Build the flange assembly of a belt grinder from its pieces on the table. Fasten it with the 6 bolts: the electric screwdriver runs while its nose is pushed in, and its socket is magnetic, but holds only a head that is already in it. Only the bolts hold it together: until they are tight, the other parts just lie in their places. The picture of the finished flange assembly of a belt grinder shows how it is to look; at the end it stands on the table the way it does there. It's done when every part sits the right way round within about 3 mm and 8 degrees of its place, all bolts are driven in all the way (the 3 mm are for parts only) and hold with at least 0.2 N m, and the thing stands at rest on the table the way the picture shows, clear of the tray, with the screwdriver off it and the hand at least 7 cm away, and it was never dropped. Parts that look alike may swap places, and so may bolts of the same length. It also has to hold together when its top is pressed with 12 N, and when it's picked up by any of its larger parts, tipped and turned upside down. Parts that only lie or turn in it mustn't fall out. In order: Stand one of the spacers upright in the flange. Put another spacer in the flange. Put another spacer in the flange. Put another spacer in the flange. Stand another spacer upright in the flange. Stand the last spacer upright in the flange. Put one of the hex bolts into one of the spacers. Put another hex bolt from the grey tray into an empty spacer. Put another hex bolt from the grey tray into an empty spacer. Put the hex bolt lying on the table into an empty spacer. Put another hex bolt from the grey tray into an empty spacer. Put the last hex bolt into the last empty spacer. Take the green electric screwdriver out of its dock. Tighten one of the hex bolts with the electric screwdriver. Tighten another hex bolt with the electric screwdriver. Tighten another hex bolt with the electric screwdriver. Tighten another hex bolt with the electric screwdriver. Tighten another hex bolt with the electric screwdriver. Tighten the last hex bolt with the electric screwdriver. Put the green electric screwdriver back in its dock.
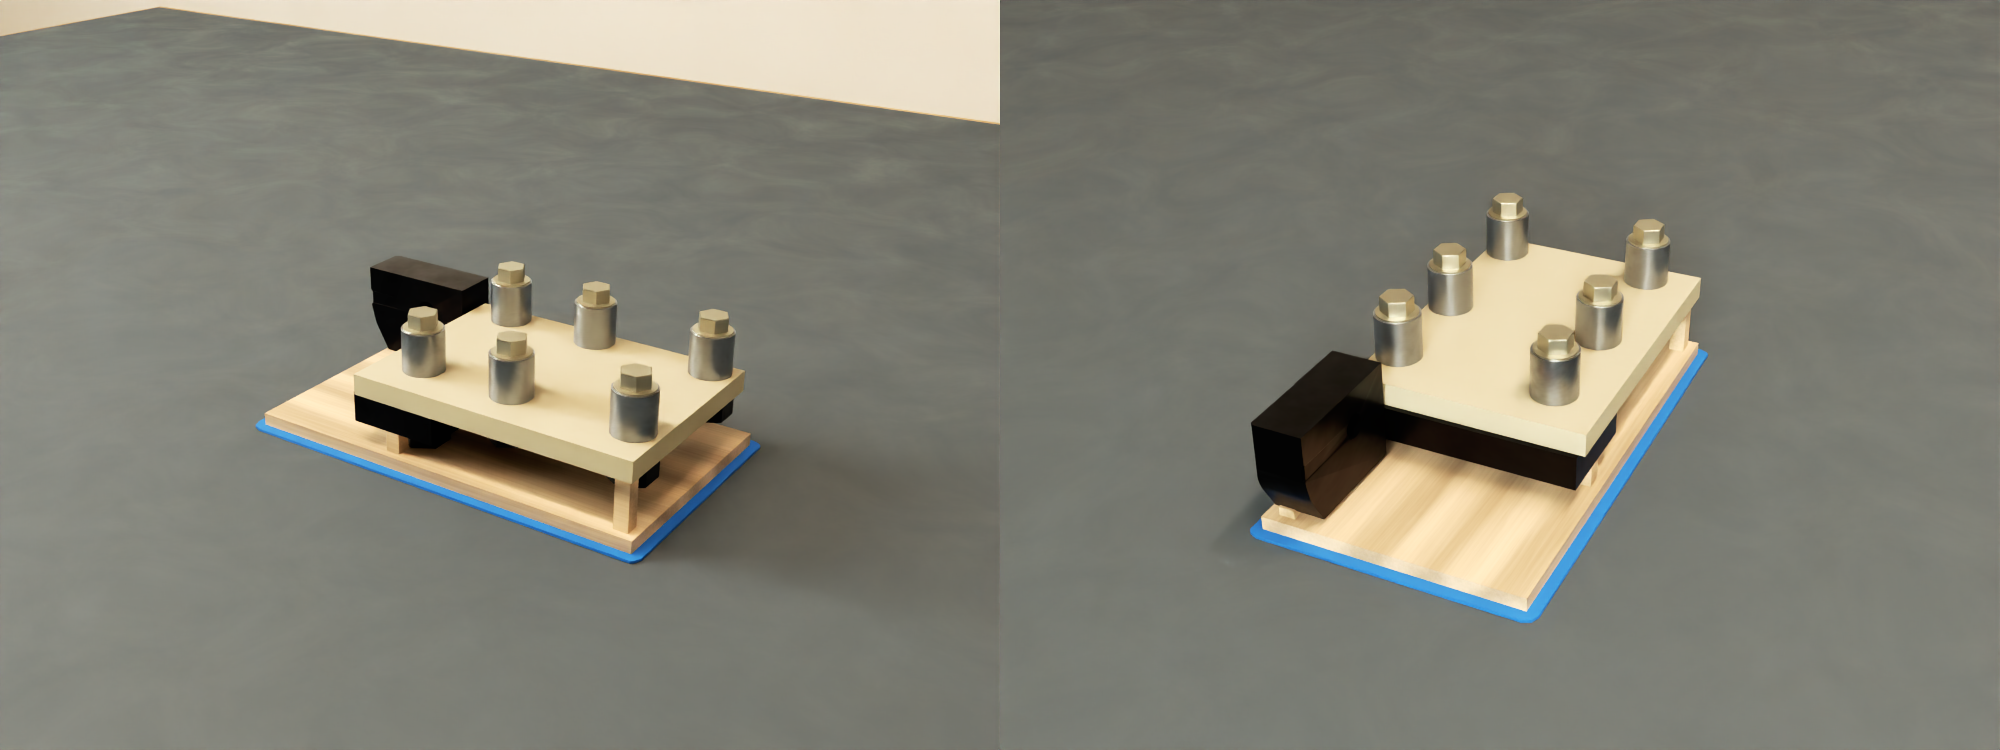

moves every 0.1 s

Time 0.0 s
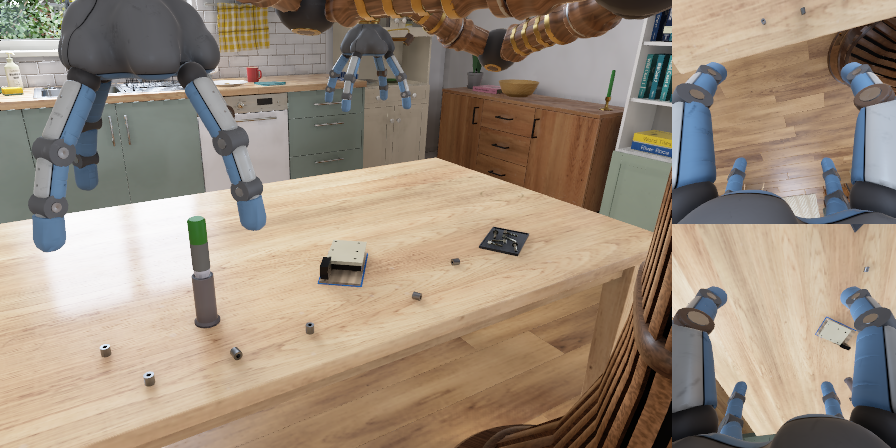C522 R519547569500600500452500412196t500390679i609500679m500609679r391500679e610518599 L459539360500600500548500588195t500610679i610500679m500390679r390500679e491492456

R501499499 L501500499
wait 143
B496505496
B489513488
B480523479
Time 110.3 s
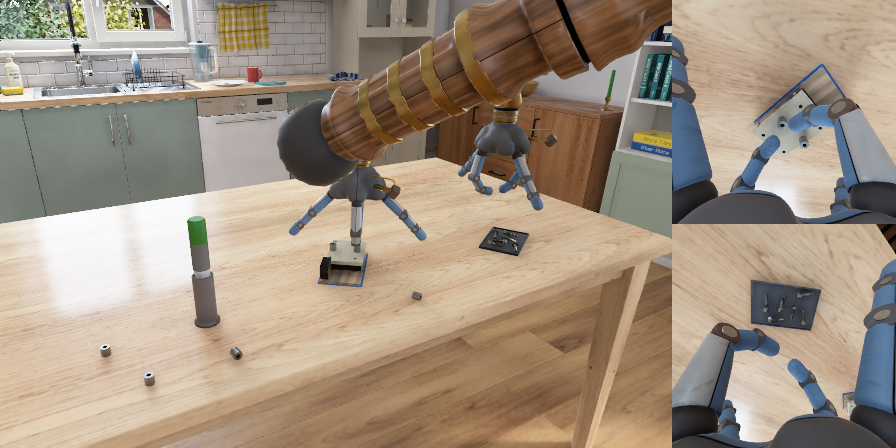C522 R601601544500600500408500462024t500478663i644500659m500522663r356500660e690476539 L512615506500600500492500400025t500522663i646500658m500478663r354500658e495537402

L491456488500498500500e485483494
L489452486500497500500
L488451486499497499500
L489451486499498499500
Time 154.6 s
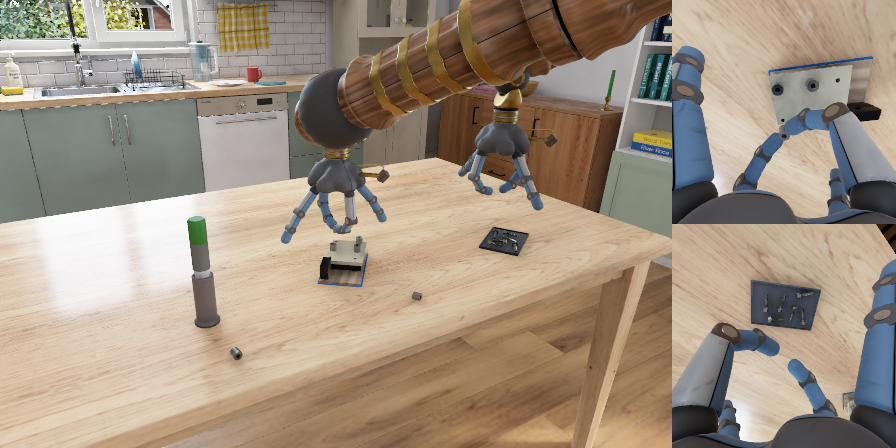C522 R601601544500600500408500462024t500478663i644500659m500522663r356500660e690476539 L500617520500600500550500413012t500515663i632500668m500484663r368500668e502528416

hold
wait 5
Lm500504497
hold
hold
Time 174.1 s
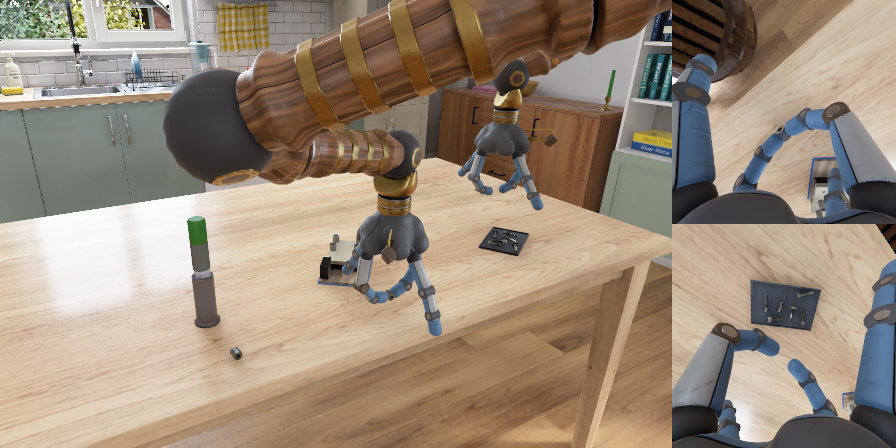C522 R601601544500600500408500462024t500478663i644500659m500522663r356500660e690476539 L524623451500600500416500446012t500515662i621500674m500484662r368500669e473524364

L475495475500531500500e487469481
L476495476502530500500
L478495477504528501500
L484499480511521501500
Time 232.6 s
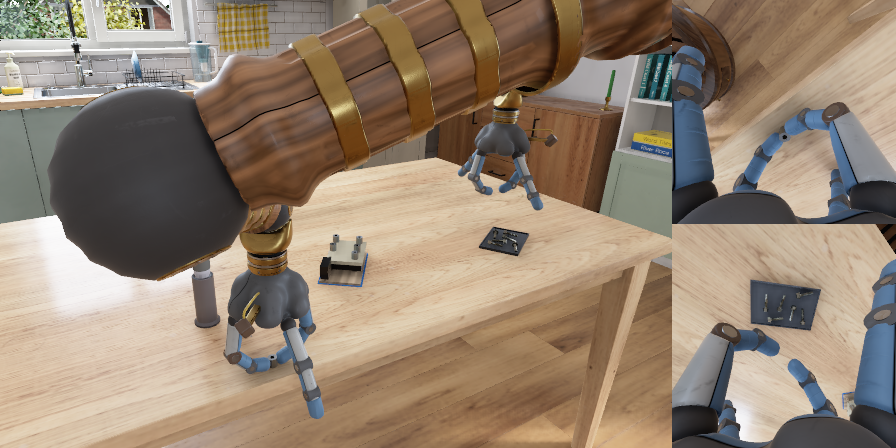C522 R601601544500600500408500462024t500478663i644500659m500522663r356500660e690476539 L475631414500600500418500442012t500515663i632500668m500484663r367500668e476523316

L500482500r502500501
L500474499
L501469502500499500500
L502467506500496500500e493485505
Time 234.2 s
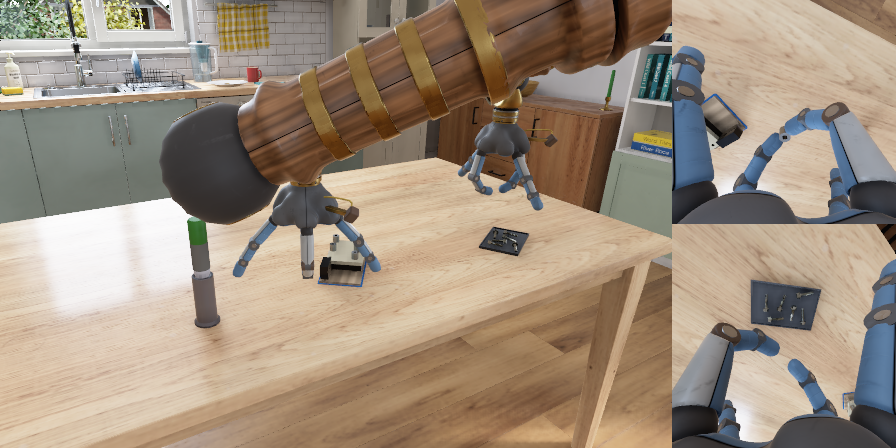C522 R601601544500600500408500462024t500478663i644500659m500522663r356500660e690476539 L487613462501600499513499401012t500515663i632500668m500484663r369500668e476531357

L512500538501475501500
L512500539501475501500e512507540
L512499539501474500500
L511499539501474500500
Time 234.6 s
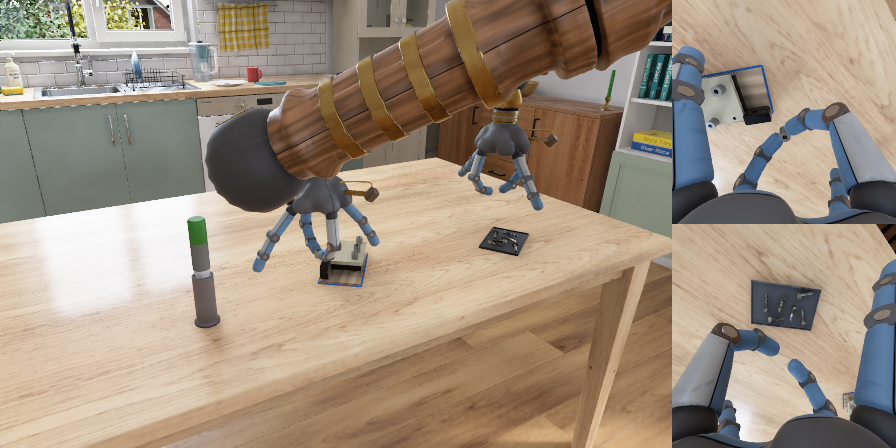C522 R601601544500600500408500462024t500478663i644500659m500522663r356500660e690476539 L492613479501600499551498414011t500515663i632500668m500484663r369500668e481535374

L511499537501475501500
L511499536501476501500e515500537
L510500532501478501500
L507500524501483501500
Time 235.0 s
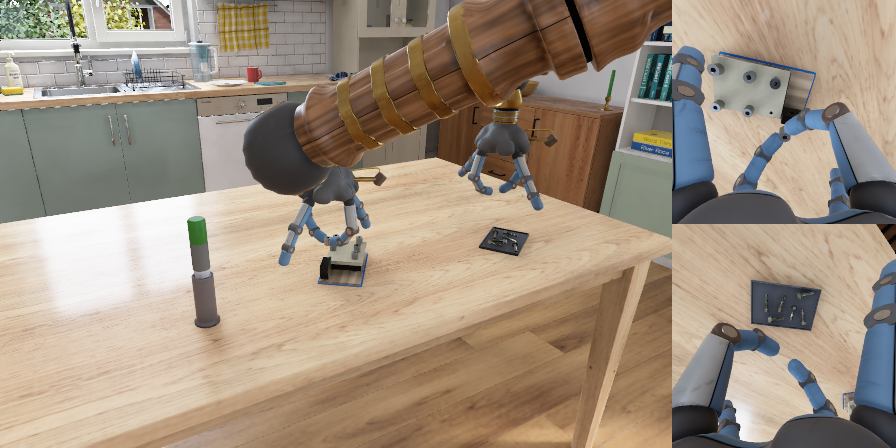C522 R601601544500600500408500462024t500478663i644500659m500522663r356500660e690476539 L497613495501600499577499437011t500515663i632500668m500484663r369500668e487536390

L505502515501489501500
L502507507502494500500
L500509502
L499505499
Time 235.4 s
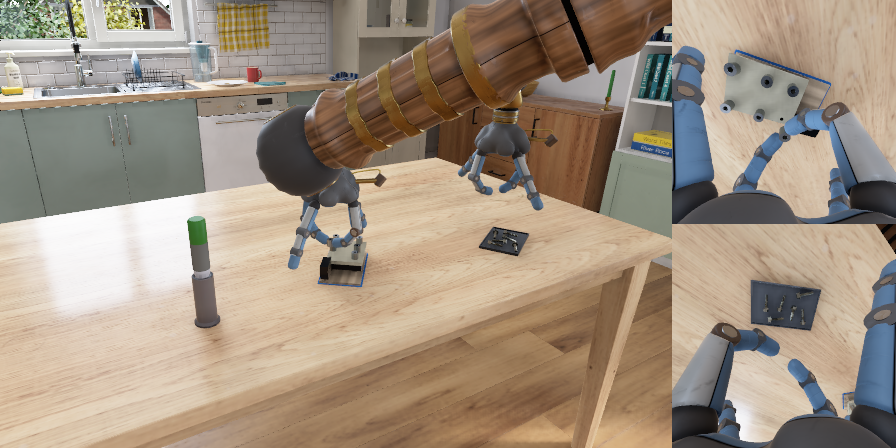C522 R601601544500600500408500462024t500478663i644500659m500522663r356500660e690476539 L497616498501600500582499443011t500515663i632500668m500484663r369500668e491537394

hold
hold
hold
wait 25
L500503500500500501500
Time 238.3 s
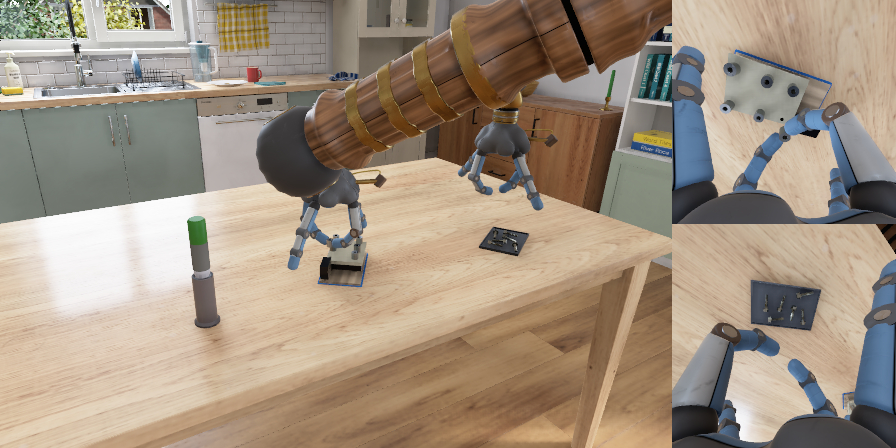C522 R601601544500600500408500462024t500478663i644500659m500522663r356500660e690476539 L497616498501600500582500443011t500515663i632500668m500484663r369500668e491538394

L500509503
L501513503
L500513501e505501507
L500510499
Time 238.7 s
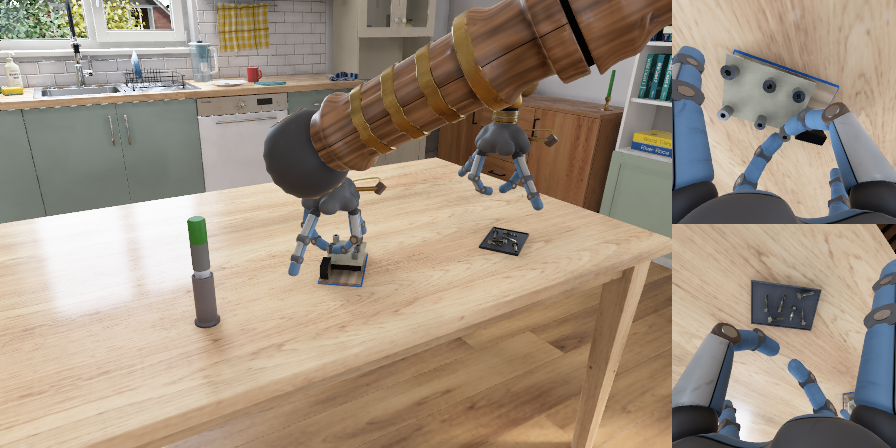C522 R601601544500600500408500462024t500478663i644500659m500522663r356500660e690476539 L497622500500600500582500443011t500515663i632500668m500484663r369500668e492539396

L500507498
Lt500499499m500502499
Lt500501500m500499500
L500499499
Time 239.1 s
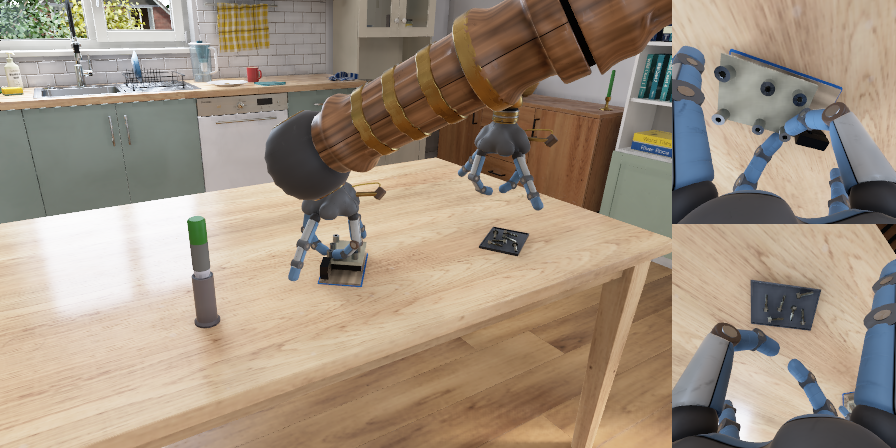C522 R601601544500600500408500462024t500478663i644500659m500522663r356500660e690476539 L497624499500600500582500443012t500516663i632500668m500484664r369500668e493539396

Lt500502500m500498500
Lt500502500m500498500
Lt500505500i503500498m500495500r497500498
Li509500494r491500494
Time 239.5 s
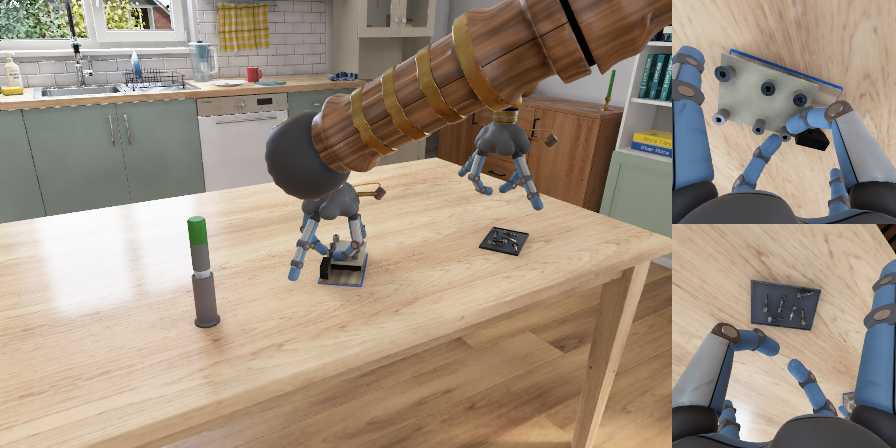C522 R601601544500600500408500462024t500478663i644500659m500522663r356500660e690476539 L497624500500600500582500443020t500519663i633500668m500480663r368500668e493539396

Li511500492r489500492
Li510500492r490500492
Li506500495r493500494
Lm500500499
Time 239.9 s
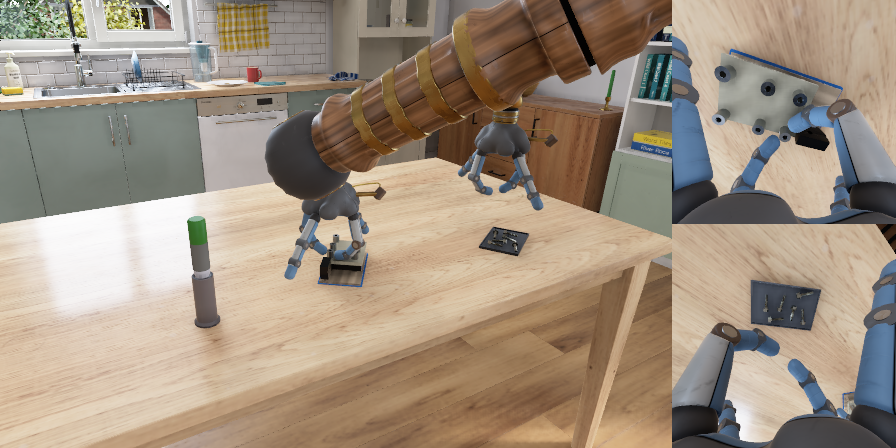C522 R601601544500600500408500462024t500478663i644500659m500522663r356500660e690476539 L497624500500600500582500443024t500521663i645500659m500478664r356500659e493539396

Li502500498
hold
hold
Li504500497
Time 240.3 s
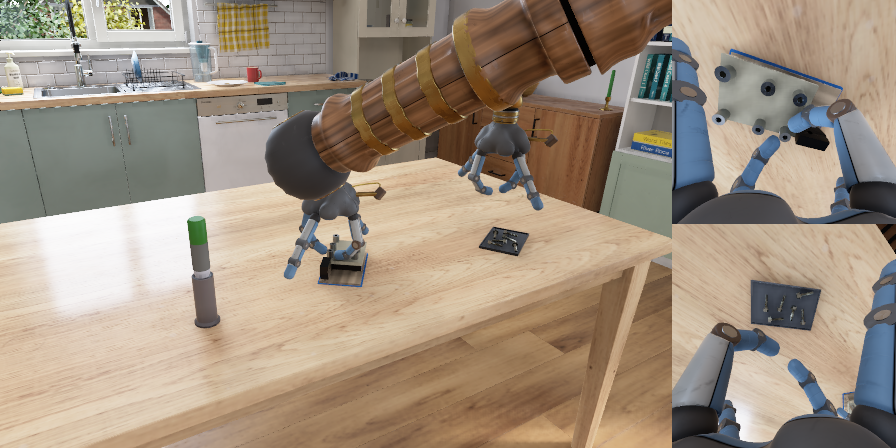C522 R601601544500600500408500462024t500478663i644500659m500522663r356500660e690476539 L497624500500600500582500443023t500521663i642500661m500478663r355500658e493539396

hold
Li504500496
Li501500499
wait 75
R500499498500501500500t500504500i502500498m500496500r498500498
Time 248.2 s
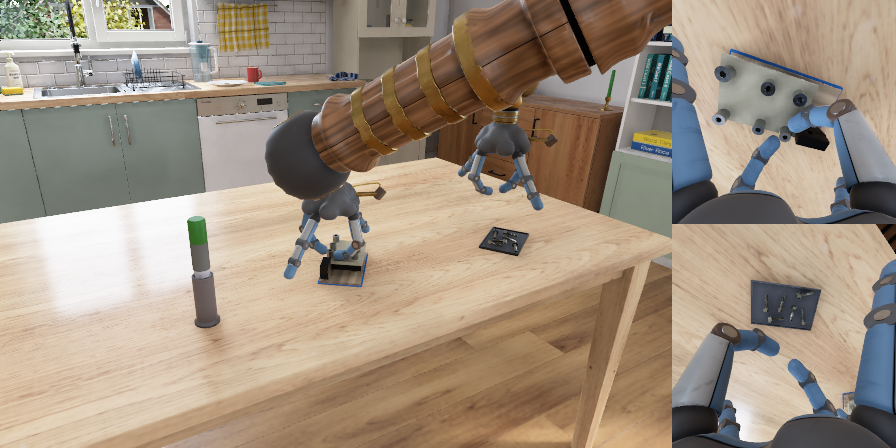C522 R601601544500600500408500462024t500478663i644500659m500522663r356500660e690476539 L497624500500600500582500443024t500521663i646500657m500478663r355500658e493539396

R501500498500506500500t500505500m500495500
R503502499500513500500t500501499m500498499
R505505500500520500500t500504497i501500499m500493496r499500499e503507500
R507507500500527500500t500508495i497500503m500488492r502500502
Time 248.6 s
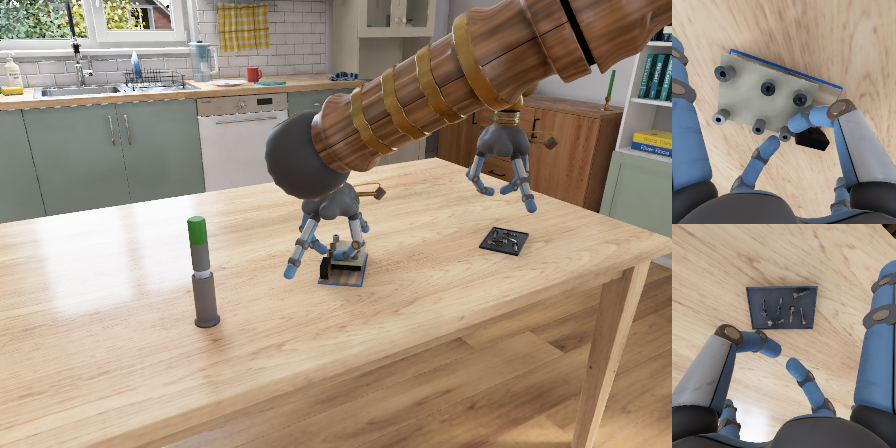C522 R602602544500600500402500479017t500481662i643500660m500517662r358500661e691477539 L497624500500600500582500443024t500521663i646500657m500478663r355500658e493539396

R509508500500533500500t500510494i493500506m500487491r506500505
R511509500501536500500t500506496i491500507m500491494r508500506e509513497
R511509500501537500500t500495504i506500495m500508506r495500495
R511508500500538500500i506500494r494500495e509514497
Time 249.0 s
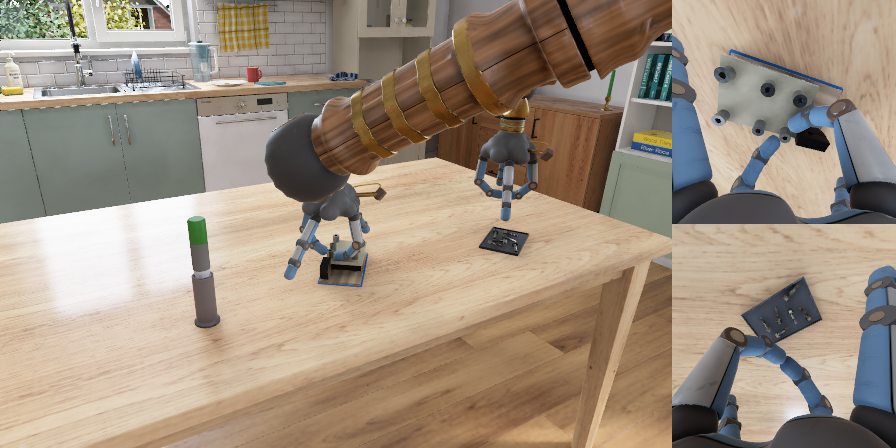C522 R606607545500600500405500532000t500489658i636500666m500507656r364500666e696483538 L497624500500600500582500443024t500521663i646500657m500478663r355500658e493540395

R512507501500538500500i508500493m500509507r490500492 Le503495505
R513509500500537500500i505500496
R512509500500537500500
R512510500500538500500
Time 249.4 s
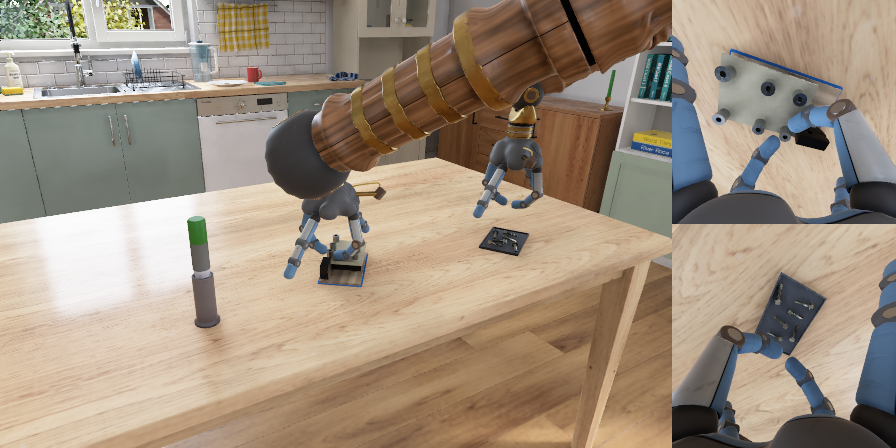C522 R612611545500600500438500579013t500484663i646500657m500516663r355500659e702488535 L497624500500600500582500443024t500521663i646500657m500478663r355500658e493539396

R511509500501538500500r499500499e511517494
R512509500501538500500
R511509500500537500500e511518493
R511509500500536500500r498500498
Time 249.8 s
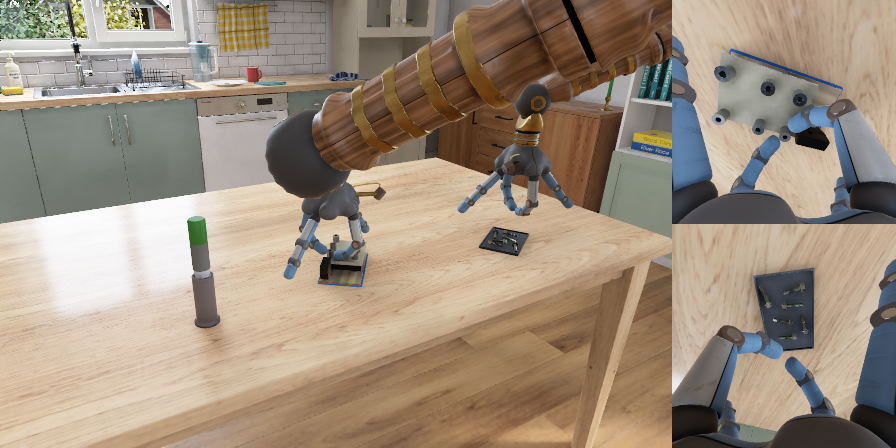C522 R617615546500600500492500600013t500484663i646500657m500516663r356500659e708496532 L497624500500600500582500443024t500521663i646500657m500478663r355500658e493539396

R509507500501531500500
R508506499501525500500e506513495
R506504499500518500500
R504502499500512500500
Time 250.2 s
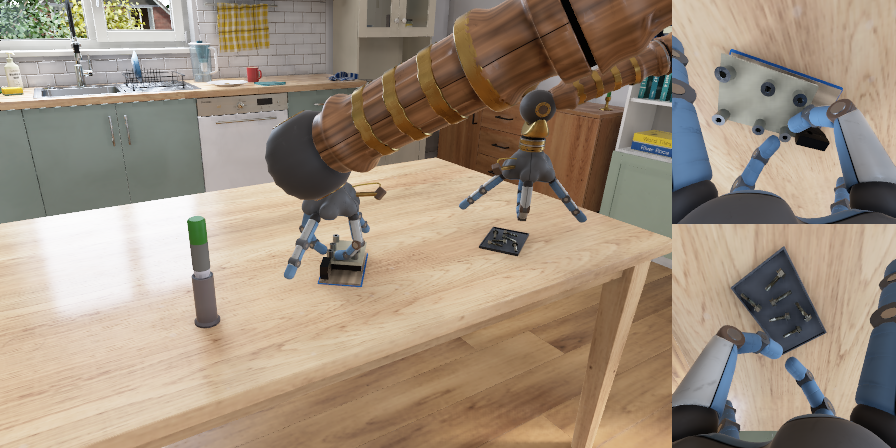C522 R620618547500600500531500595013t500484663i646500657m500516663r356500659e713502529 L497624500500600500582500443024t500521663i646500657m500478663r355500658e493539396

hold
hold
hold
hold
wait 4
